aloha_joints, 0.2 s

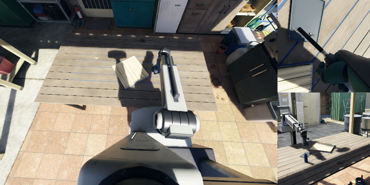R joints 2 76 90 15 -97 94, 545 67 89, -17 79 -59, -33 -60 -72, 0, tips 35 66 101, 18 32 74, 5 29 74, -8 26 68, -20 27 68. Torso joints 690. Base. Camera 10 173 884, 36 1 -93, 3 -100 0
[0.042, 1.327, 0.090, 0.261, -1.692, 1.639, 0.00, 0.035, 0.066, 0.101, 0.018, 0.032, 0.074, 0.005, 0.029, 0.074, -0.008, 0.026, 0.068, -0.020, 0.027, 0.068, 0.690, 0.000, 0.000, 0.000]

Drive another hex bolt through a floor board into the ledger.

[0.056, 1.325, 0.088, 0.371, -1.668, 1.751, 0.00, 0.034, 0.068, 0.101, 0.020, 0.032, 0.074, 0.005, 0.029, 0.074, -0.009, 0.027, 0.055, -0.018, 0.028, 0.047, 0.690, 0.000, 0.000, 0.000]
